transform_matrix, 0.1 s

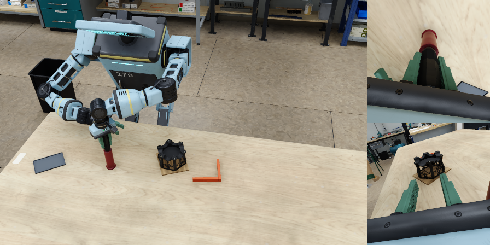R 440 26 894, 18 98 -10, 98 -19 0, 40. L 570 13 910, -1 0 -100, 76 -65 -1, 28. Base. Camera 1744 697 2098, -75 -19 -64, -23 97 -3
right matrix: 0.020 0.983 0.184 0.440 0.099 -0.185 0.978 0.026 0.995 -0.002 -0.101 0.894; gripper: 0.040
left matrix: 0.645 0.764 -0.013 0.570 0.764 -0.646 -0.004 0.013 -0.011 -0.007 -1.000 0.910; gripper: 0.028
base: 0.000 0.000 0.000

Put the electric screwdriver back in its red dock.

right matrix: 0.020 0.983 0.184 0.440 0.098 -0.185 0.978 0.026 0.995 -0.002 -0.101 0.894
left matrix: 0.647 0.762 -0.013 0.570 0.763 -0.647 -0.003 0.013 -0.011 -0.008 -1.000 0.910; gripper: 0.056
